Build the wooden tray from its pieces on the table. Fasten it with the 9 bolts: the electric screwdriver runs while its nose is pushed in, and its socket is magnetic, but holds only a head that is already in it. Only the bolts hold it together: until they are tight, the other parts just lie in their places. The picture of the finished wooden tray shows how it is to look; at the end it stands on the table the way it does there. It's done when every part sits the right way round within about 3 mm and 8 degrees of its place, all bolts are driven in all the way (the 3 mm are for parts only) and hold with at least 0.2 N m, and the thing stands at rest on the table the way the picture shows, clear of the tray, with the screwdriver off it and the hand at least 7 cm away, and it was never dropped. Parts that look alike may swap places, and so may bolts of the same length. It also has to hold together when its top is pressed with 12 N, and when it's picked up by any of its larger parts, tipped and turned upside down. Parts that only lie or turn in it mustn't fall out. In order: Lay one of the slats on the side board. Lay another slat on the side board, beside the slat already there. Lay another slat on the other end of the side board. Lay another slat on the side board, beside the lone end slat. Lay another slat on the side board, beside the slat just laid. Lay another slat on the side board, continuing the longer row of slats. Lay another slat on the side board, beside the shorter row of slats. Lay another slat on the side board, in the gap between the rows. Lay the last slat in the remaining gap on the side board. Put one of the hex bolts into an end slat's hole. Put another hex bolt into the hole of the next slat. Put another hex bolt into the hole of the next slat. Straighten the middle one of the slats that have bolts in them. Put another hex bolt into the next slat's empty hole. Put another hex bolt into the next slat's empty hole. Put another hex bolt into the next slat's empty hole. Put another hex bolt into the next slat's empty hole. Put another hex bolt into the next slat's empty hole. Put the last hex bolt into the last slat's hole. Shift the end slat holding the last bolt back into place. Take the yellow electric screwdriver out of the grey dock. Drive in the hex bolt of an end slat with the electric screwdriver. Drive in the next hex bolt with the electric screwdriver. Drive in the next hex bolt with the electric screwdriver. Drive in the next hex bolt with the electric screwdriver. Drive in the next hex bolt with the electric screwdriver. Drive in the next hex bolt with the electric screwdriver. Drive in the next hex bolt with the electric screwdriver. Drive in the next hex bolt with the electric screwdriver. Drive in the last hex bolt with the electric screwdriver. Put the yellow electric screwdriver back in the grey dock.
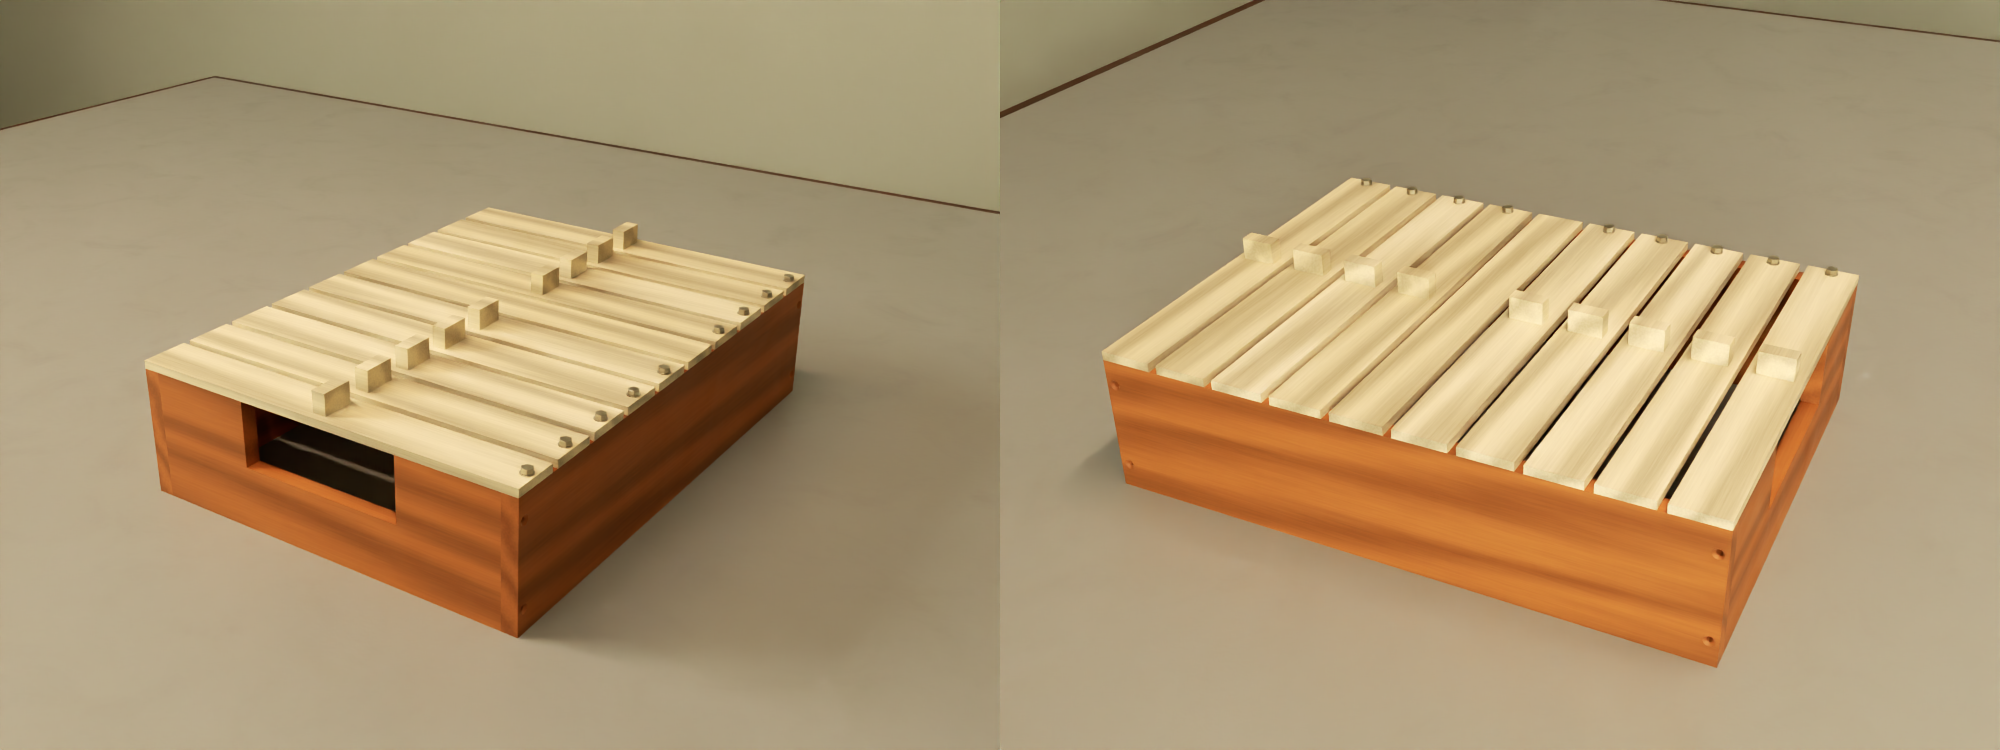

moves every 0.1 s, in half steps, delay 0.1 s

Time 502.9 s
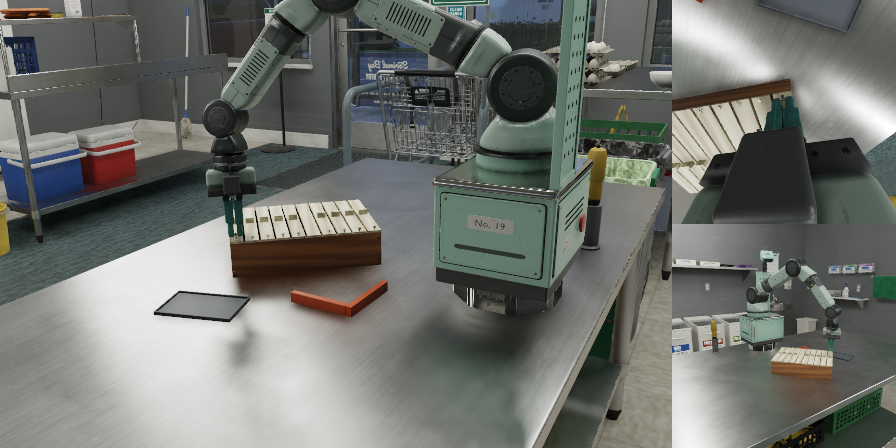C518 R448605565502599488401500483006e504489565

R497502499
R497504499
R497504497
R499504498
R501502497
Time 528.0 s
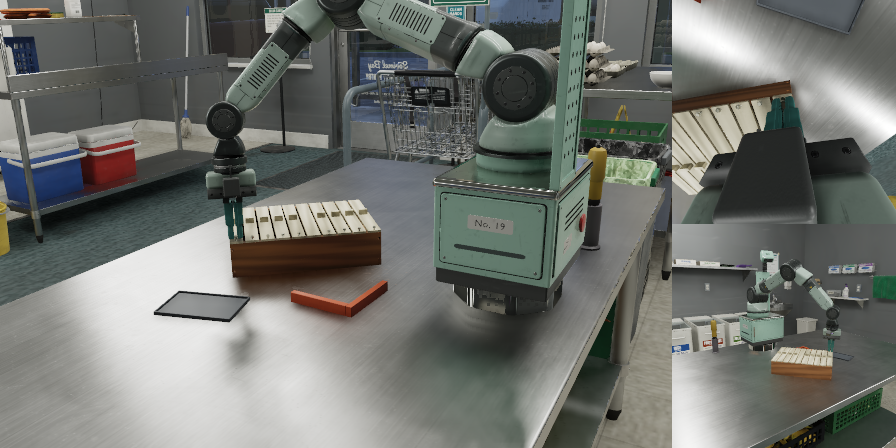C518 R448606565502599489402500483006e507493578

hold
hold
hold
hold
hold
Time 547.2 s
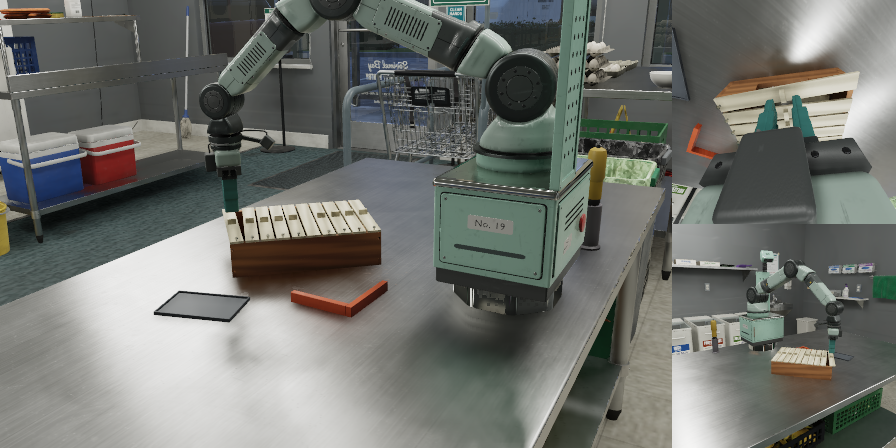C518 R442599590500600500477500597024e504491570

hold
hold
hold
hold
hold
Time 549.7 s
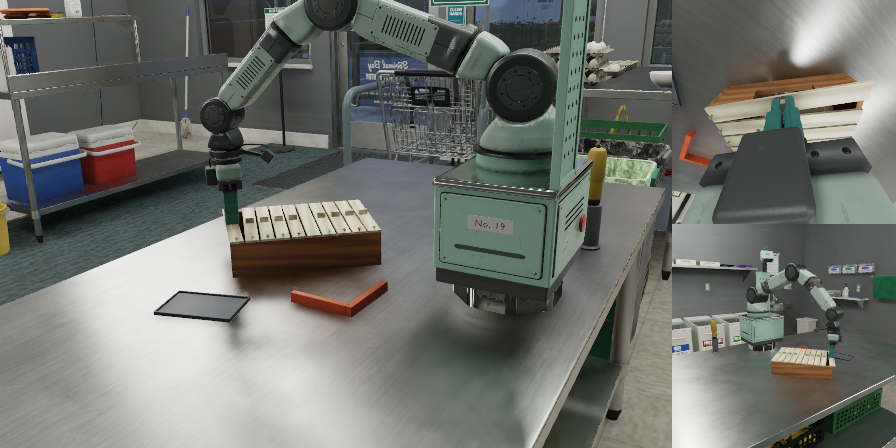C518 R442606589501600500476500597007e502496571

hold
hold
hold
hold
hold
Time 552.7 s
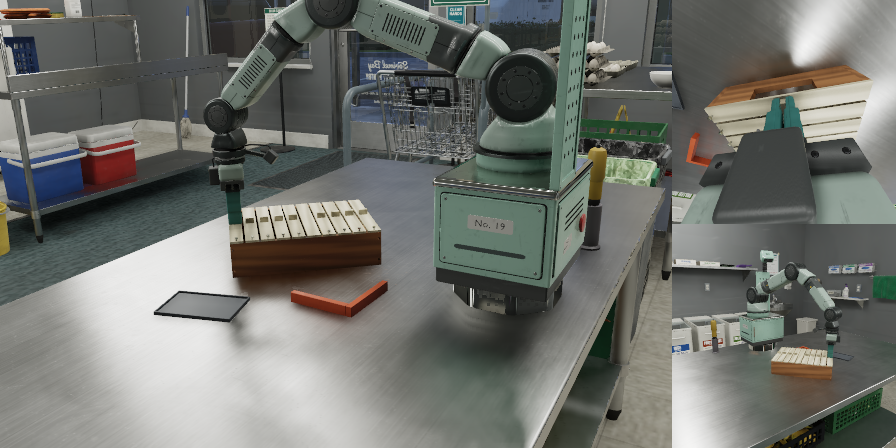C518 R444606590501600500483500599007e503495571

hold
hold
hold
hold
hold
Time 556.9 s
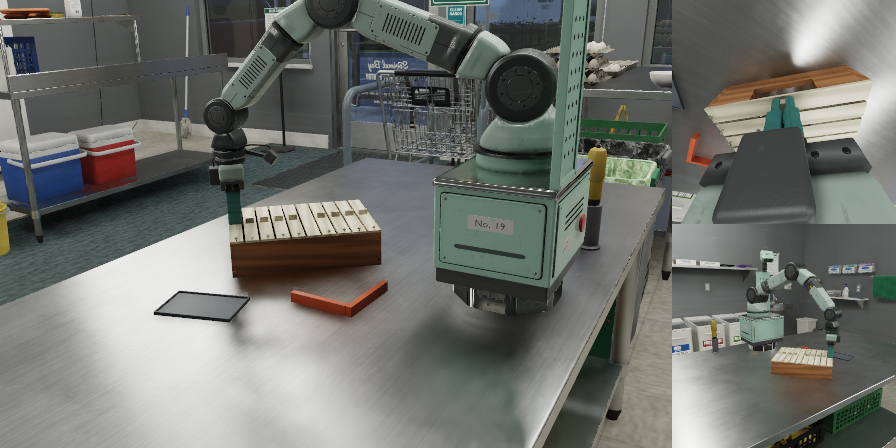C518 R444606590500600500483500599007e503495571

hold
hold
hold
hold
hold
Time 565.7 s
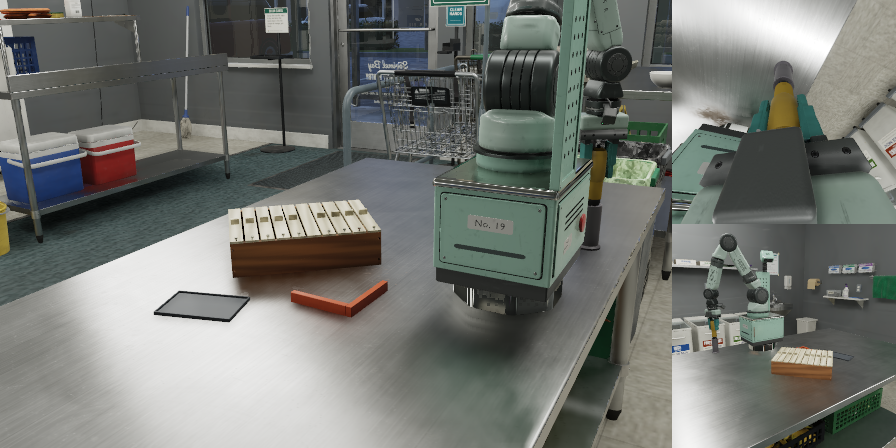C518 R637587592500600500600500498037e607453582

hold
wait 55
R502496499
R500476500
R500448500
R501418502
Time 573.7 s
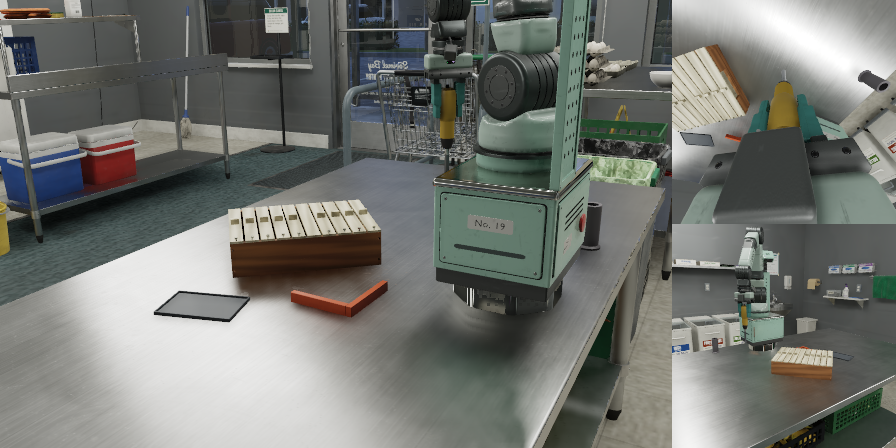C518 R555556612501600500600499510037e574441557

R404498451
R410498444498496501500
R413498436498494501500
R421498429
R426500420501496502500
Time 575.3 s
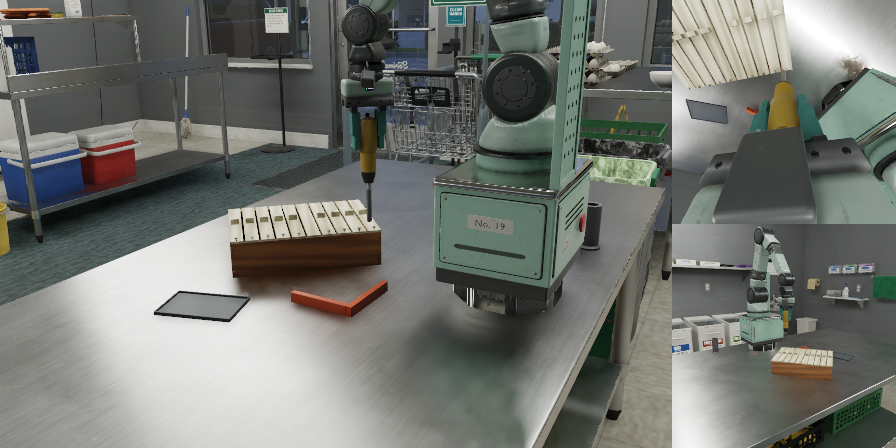C518 R515564574501600500599500517037e562442552

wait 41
R509502501
R515506500
R513508501
R508508499
R504508498
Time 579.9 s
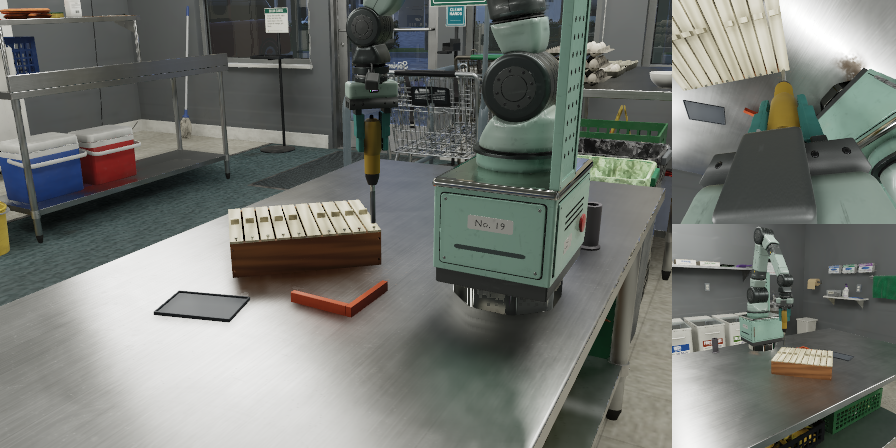C518 R518565574500600500599500517038e562442552

R500508500
R498506501
R500506500
R502510499
R502512499
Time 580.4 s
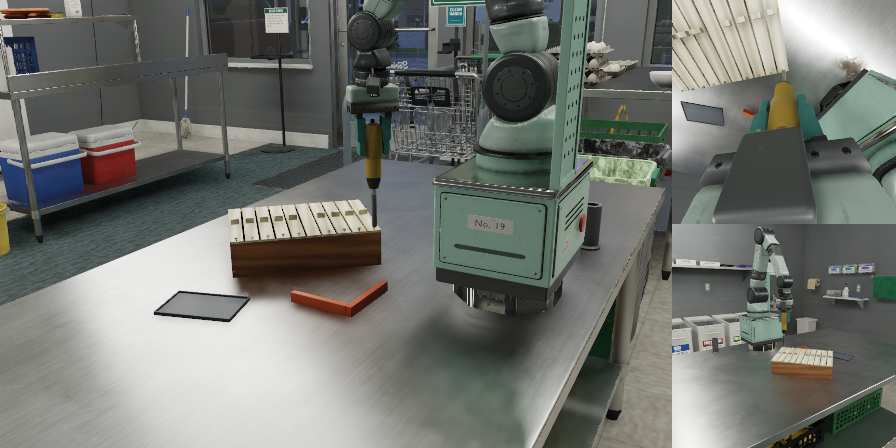C518 R518567574501600500599499517038e561443553

R502510499
hold
hold
hold
hold
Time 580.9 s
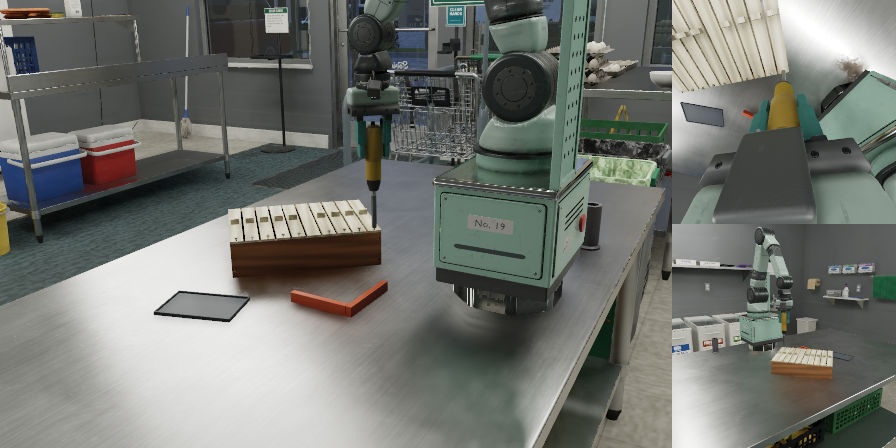C518 R518568574500600500599500517037e560443553

hold
hold
hold
hold
hold
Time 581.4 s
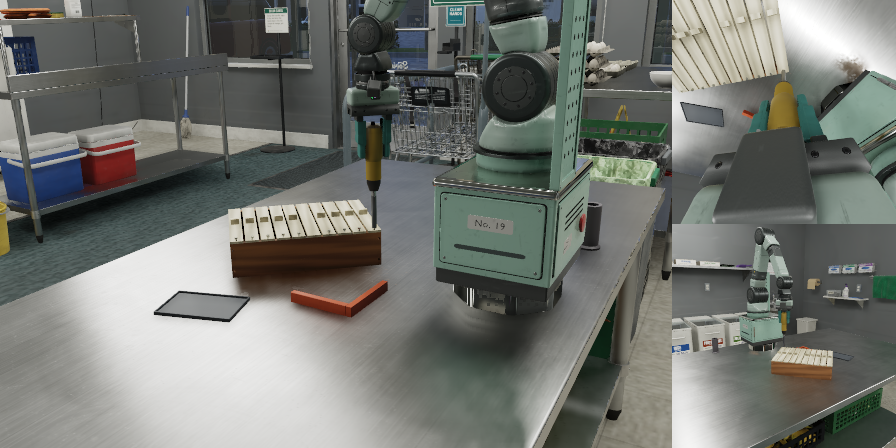C518 R518568574500600500599500517037e560443553

hold
hold
hold
hold
hold
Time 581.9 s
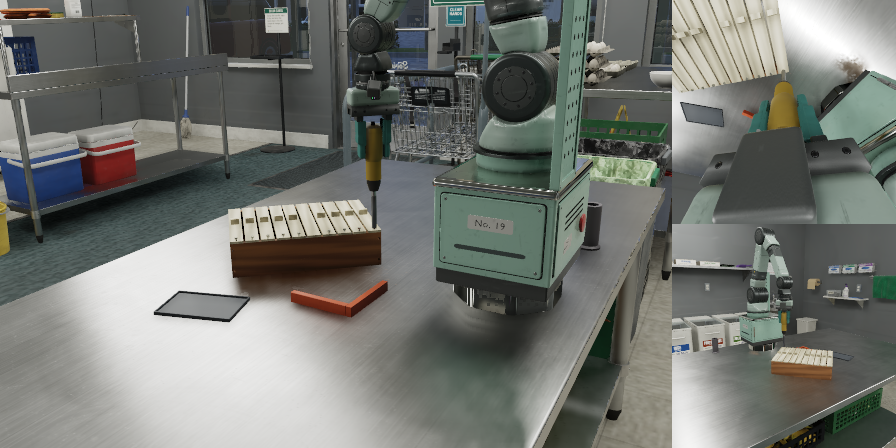C518 R518568574500600500599500517037e560443553

hold
hold
hold
hold
hold
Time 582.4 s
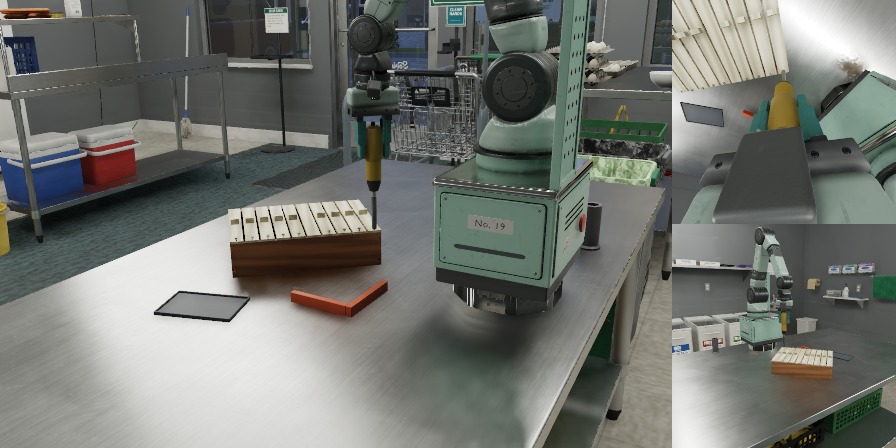C518 R518568574500600500599500517037e560443553

hold
hold
R502506499
hold
hold
hold
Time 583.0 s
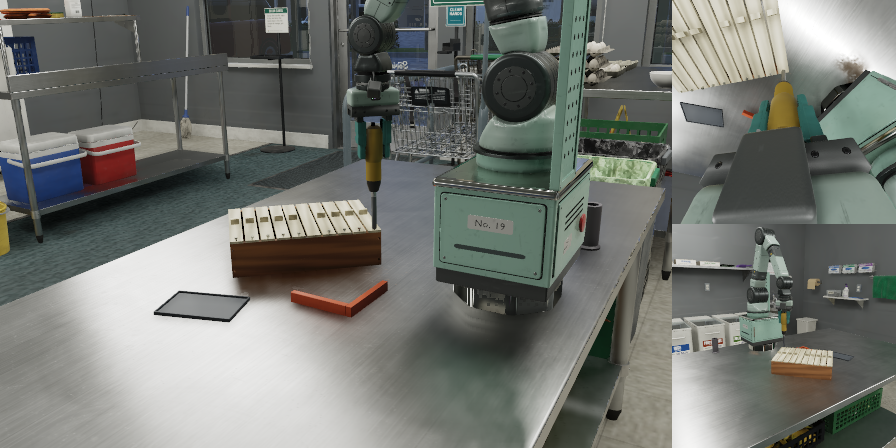C518 R518569574500600500599500517037e560443553

R502506499
hold
hold
hold
R499506498
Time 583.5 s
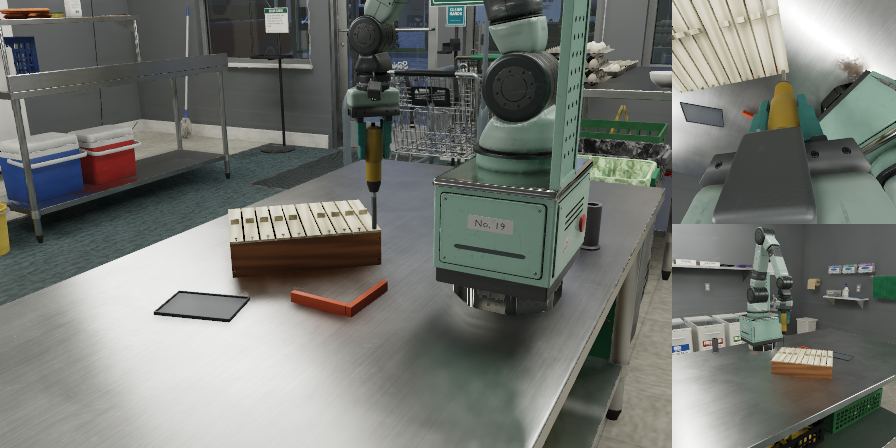C518 R518569574500600500599500517037e560443553

hold
hold
R502506499
hold
hold
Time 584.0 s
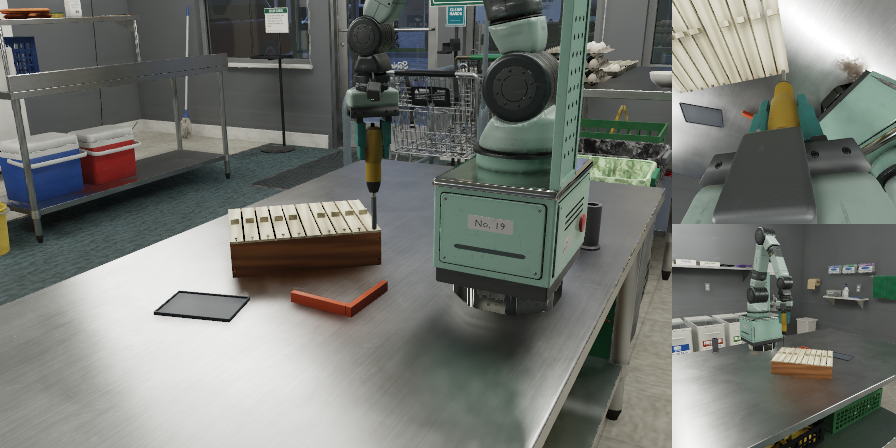C518 R518569574500600500599500517037e559443554

hold
hold
hold
R502506499
hold
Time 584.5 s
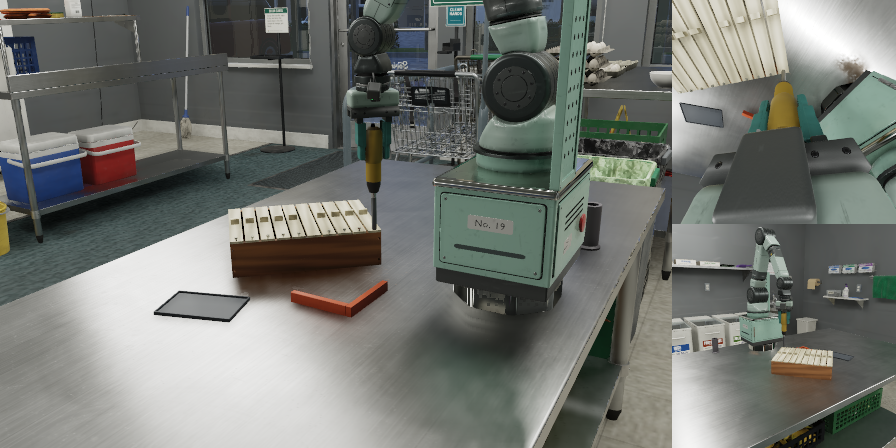C518 R518569574500600500599500517037e559443554

hold
hold
hold
R502506499
hold
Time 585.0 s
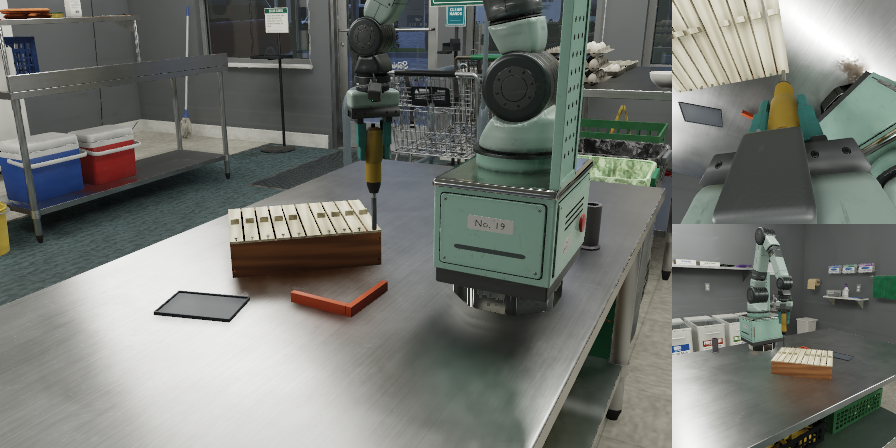C518 R518569574500600500599500517037e559443554

hold
R501506497
hold
hold
hold
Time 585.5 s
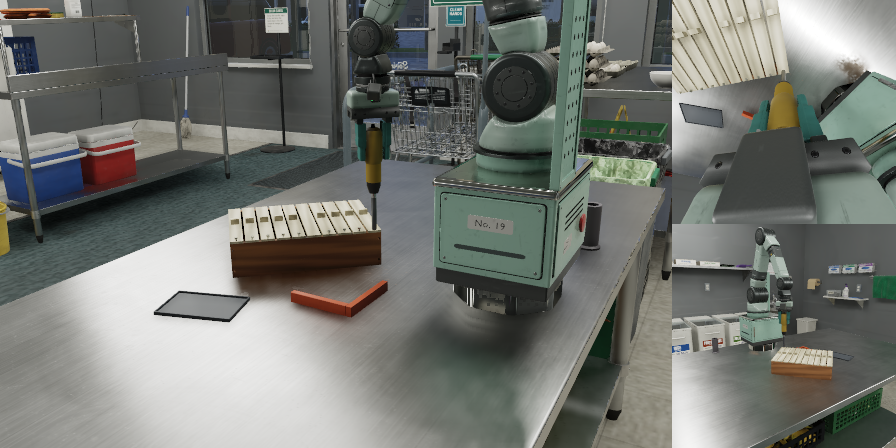C518 R518570574500600500599500517037e559443554

hold
hold
R502506499
hold
hold
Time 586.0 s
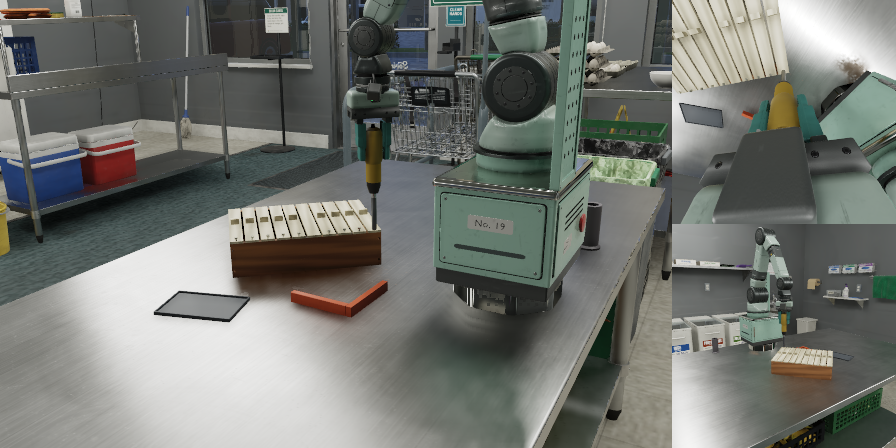C518 R518570574500600500599500517037e559443554

hold
hold
hold
hold
hold
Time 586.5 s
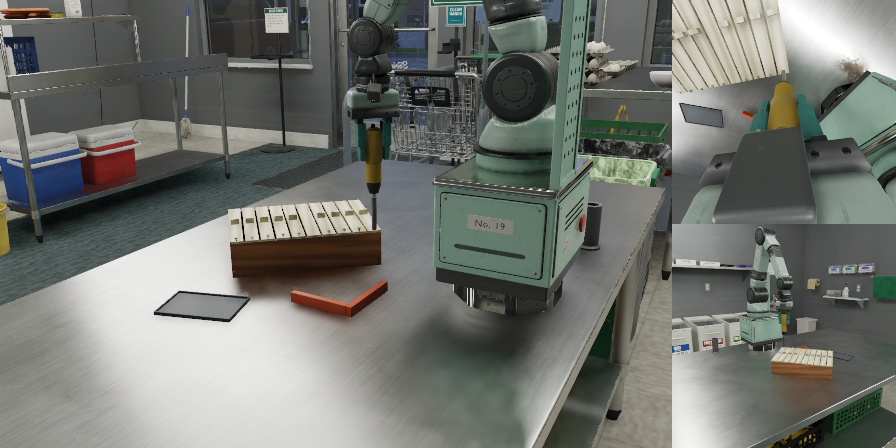C518 R518570574500600500599500517037e559443554

Re486502493
hold
hold
hold
hold
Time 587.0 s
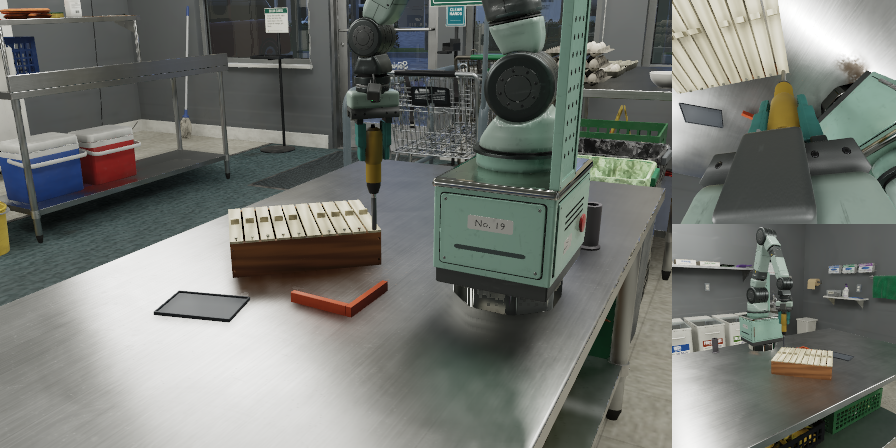C518 R518570574500600500599500517037e558443552

hold
hold
hold
hold
hold
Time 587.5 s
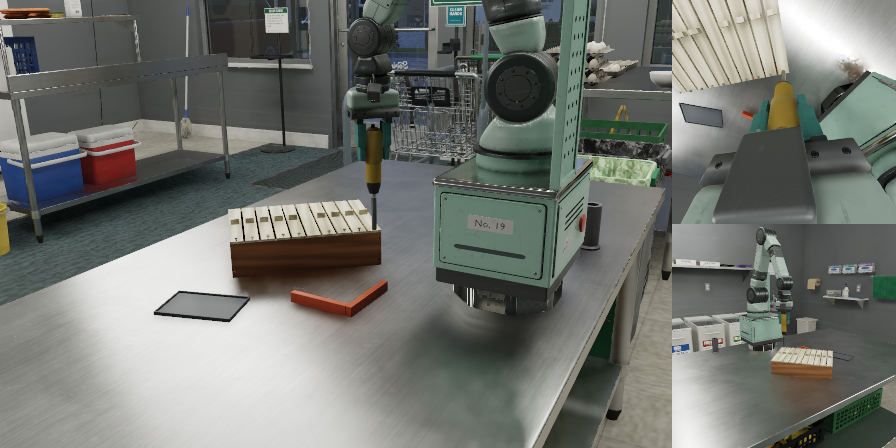C518 R518570574500600500599500517037e558443552

hold
hold
hold
hold
hold
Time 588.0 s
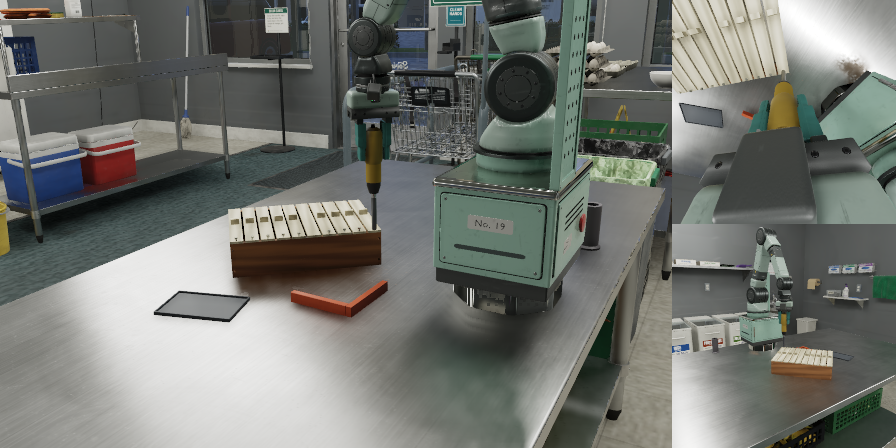C518 R518570574500600500599500517037e558443552

hold
hold
hold
hold
hold
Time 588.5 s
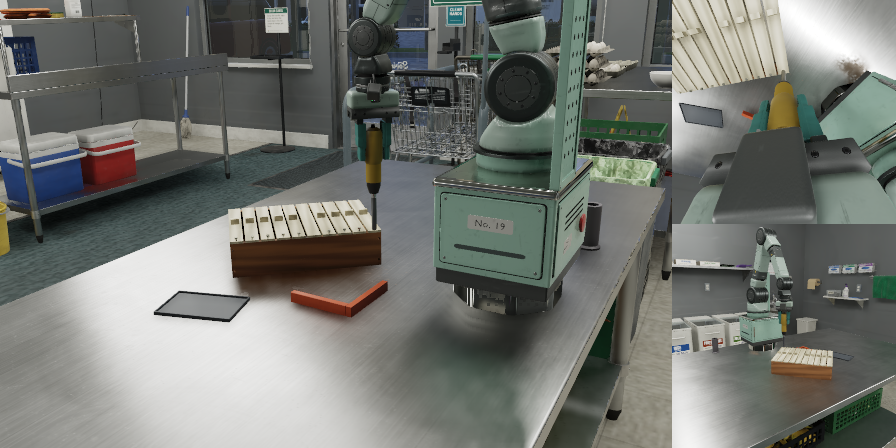C518 R518570574500600500599500517037e558443552

hold
hold
hold
hold
hold
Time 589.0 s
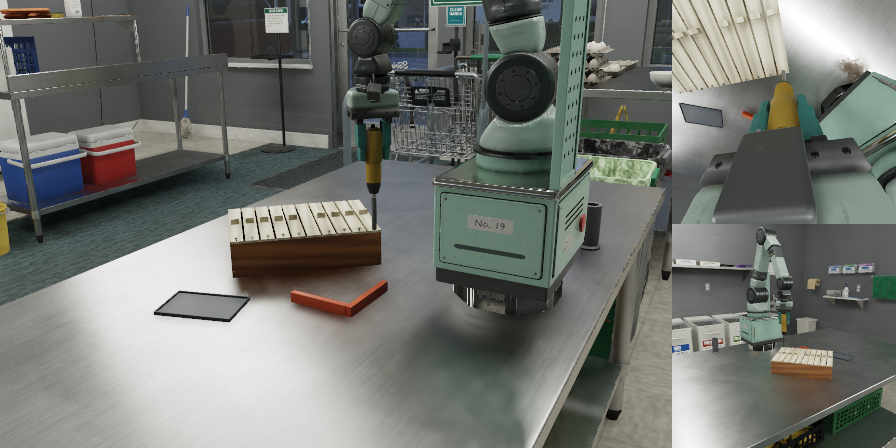C518 R518570574500600500599500517037e558443552

hold
hold
hold
hold
hold
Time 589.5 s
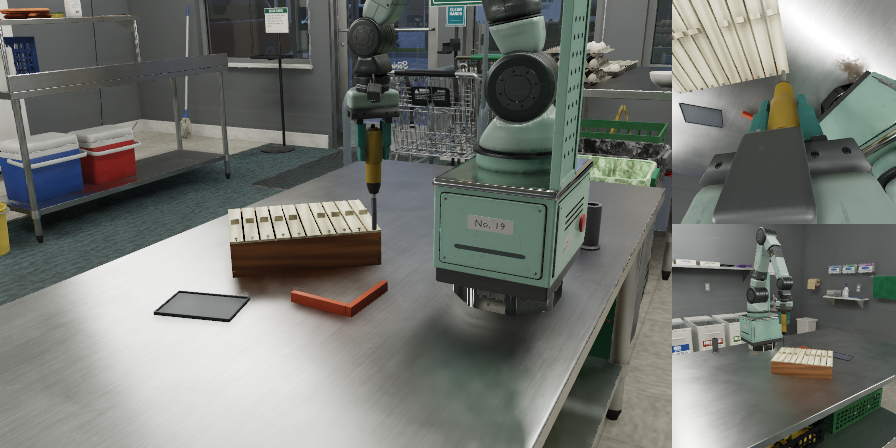C518 R518570574500600500599500517037e558443552

hold
R499504498499500498500
R490500498501500491500
R481498495502500484500
R469502493503500477500
R460508493506500472500
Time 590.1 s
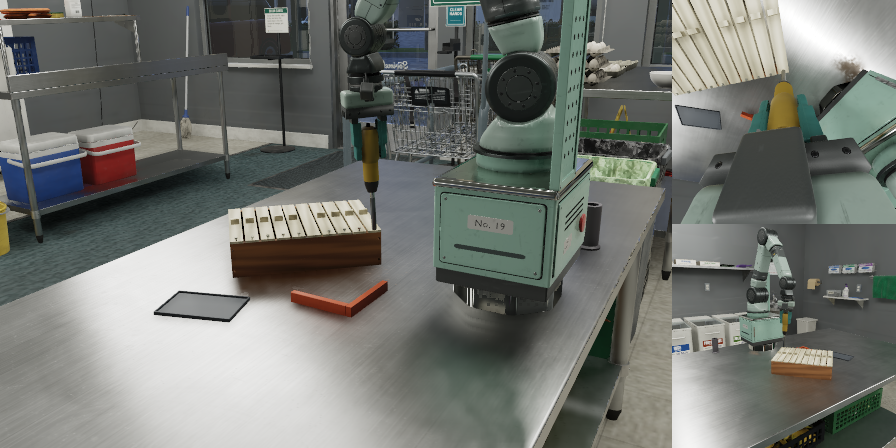C518 R516569573506600501598493517037e555444552

R456510492505500470500
R458510492507500469500
R465512493504500474500
R472510494505500481500
R481506497502500488500
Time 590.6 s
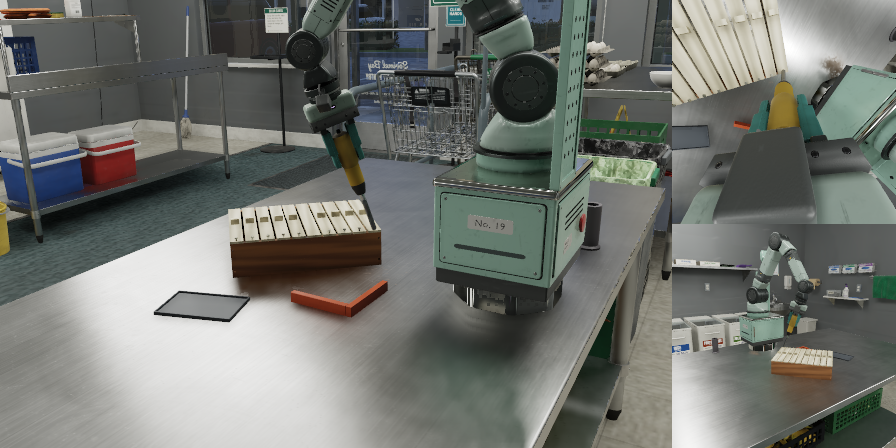C518 R505571572536593506592464516037e532454551

R488500498500500496500
R494488500
R498476501500498506500
R507472501499500513500
R512476502497500519500
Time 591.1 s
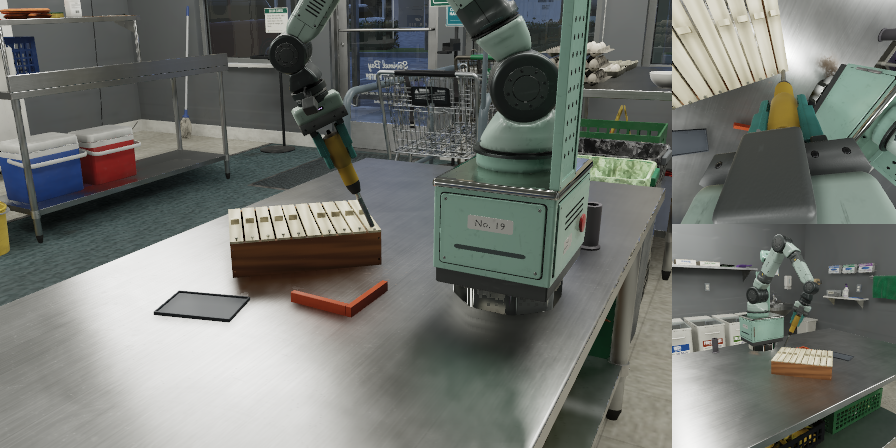C518 R503569571536593507592463516037e535453551

R517480504495500524500
R519482503494500528500
R520486502494500528500
R520490502494500528500
R520496502496500526500
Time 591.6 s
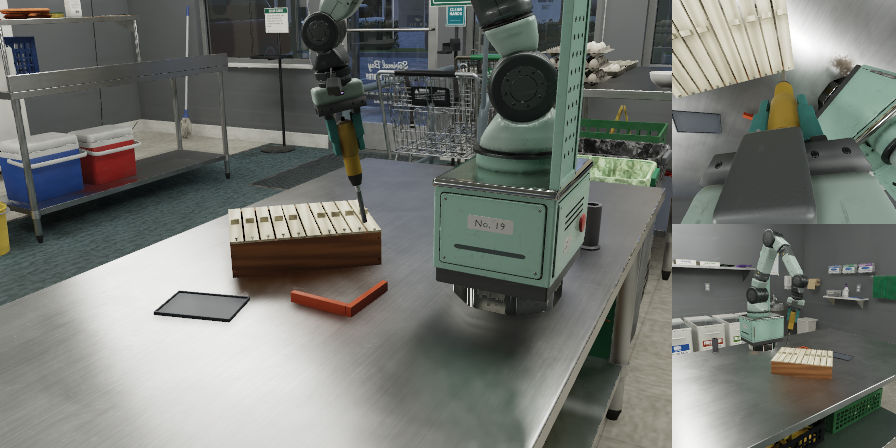C518 R508565572513599502598487517037e552445551

R516500502498500520500
hold
R503498501499500503500
hold
hold
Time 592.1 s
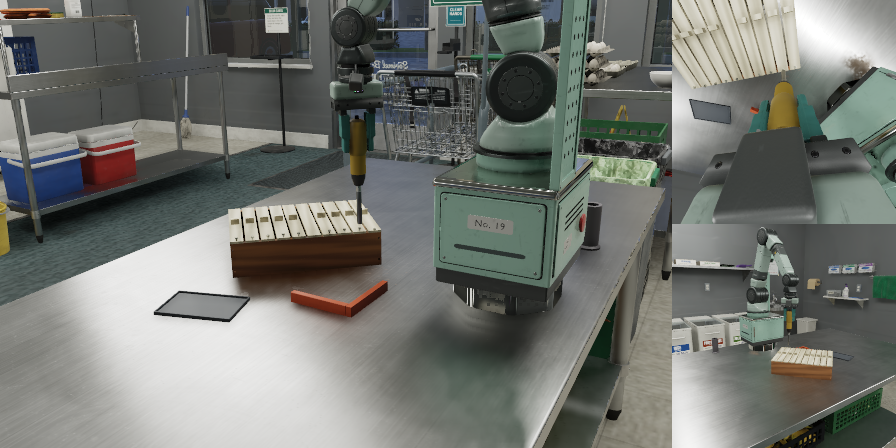C518 R510565572501600500598499517037e557443551

hold
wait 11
R498502501
R498508501
R498510501
R500508500
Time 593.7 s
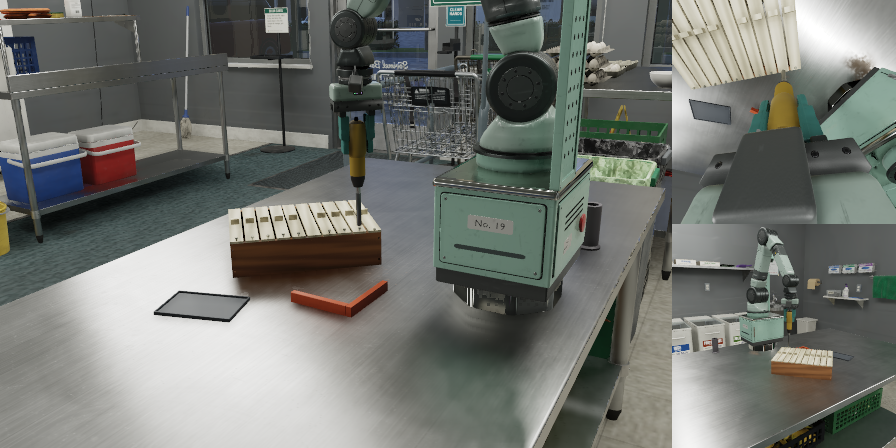C518 R510566573501600500598499517037e556444551

R502508499
R502508499
R502510499
R502512499
hold
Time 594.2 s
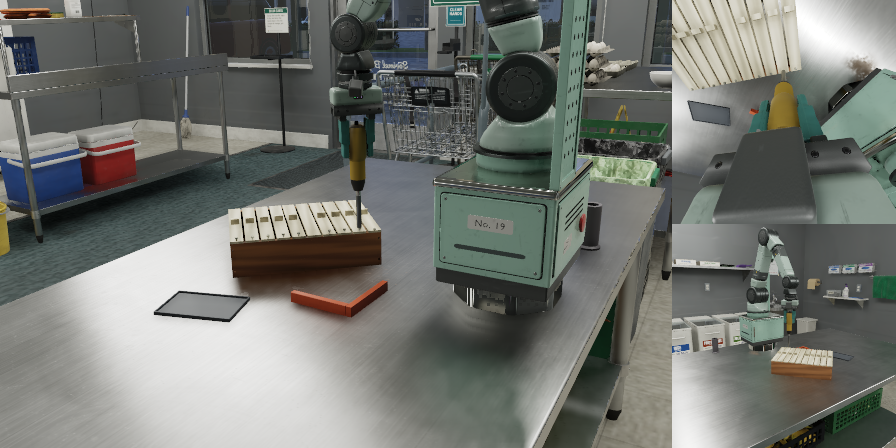C518 R510568573501600501598499517037e555444552

hold
hold
hold
hold
hold
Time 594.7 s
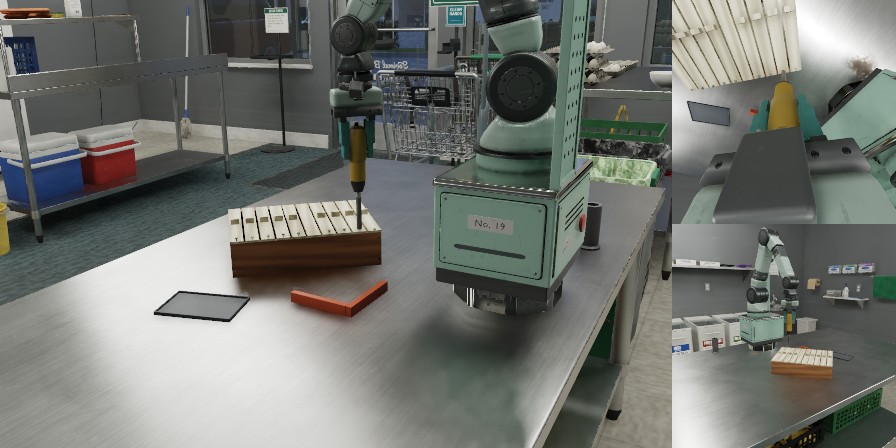C518 R510568573501600500598499517037e554444552

hold
hold
hold
hold
hold
